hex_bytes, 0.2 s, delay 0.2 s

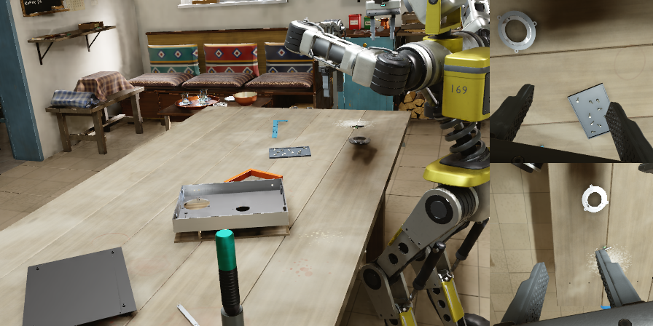R 460 267 1908, 1 100 0, -99 0 16, 51. L 275 427 1825, 0 100 -1, -63 -1 -78, 77. Base. Camera 647, -3 34 94, 100 7 0

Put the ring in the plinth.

7428A29617FC8099DCAC48836AE9A47FB7FE7894D6800800800
